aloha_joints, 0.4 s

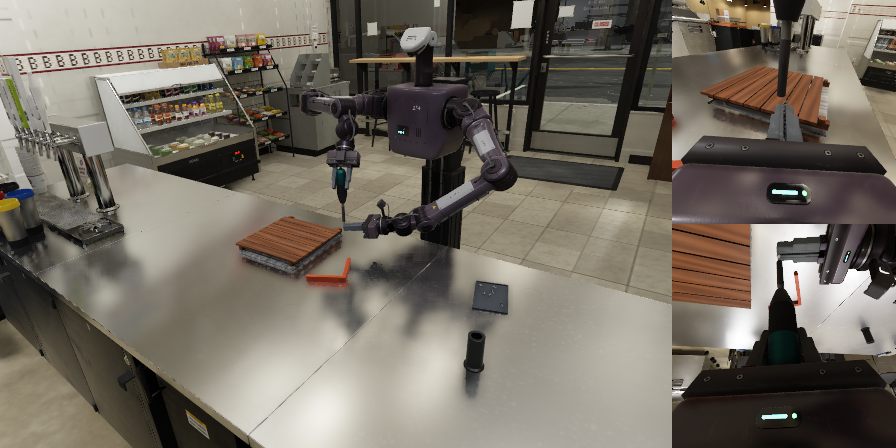R joints 99 27 -90 105 -68 -17 136, 544 19 258, 49 29 -82, -50 87 0, 36. L joints 51 49 -99 95 22 15 -122, 523 18 90, 50 -86 -13, -86 -50 0, 2. Torso joints 702. Base. Camera 1479 1051 751, -60 -68 -42, -73 68 -6
[0.882, 0.853, -1.731, 1.660, 0.387, 0.269, -2.125, 0.01, 1.727, 0.476, -1.566, 1.837, -1.195, -0.294, 2.373, 0.33, 0.702, 0.000, 0.000, 0.000]

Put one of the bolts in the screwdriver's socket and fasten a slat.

[0.881, 0.854, -1.732, 1.662, 0.388, 0.268, -2.126, 0.00, 1.713, 0.492, -1.571, 1.862, -1.188, -0.311, 2.377, 0.24, 0.702, 0.000, 0.000, 0.000]
